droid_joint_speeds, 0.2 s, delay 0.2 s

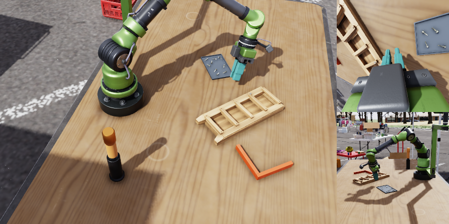R joints -57 52 -42 81 -9 87 147, 405 182 60, -13 -36 -92, -42 86 -27, 13. Camera 374 -795 888, -16 65 -74, 97 24 1

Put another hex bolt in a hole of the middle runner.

[0.09, 0.20, 0.64, -0.44, -0.97, 0.91, -0.63, 0.86]
